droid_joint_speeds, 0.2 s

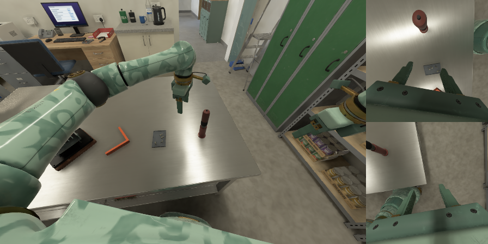R joints 111 76 -102 118 119 -95 51, 436 -349 294, 19 8 -98, 34 -94 -1, 60. L joints 87 17 -78 75 120 -119 -3, 546 83 251, 0 0 -100, -98 17 0, 70. Torso joints 353. Base. Head 10 50. Camera 137 12 625, 63 11 -77, 17 -98 0

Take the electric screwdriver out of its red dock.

[0.00, -0.01, 0.00, 0.00, 0.00, 0.00, 0.01, 0.46, 0.00, 0.00, 0.00, 0.00, 0.00, 0.00, -0.01, 0.37, 0.000, 0.043, -0.199, -0.09, 0.00, 0.00]
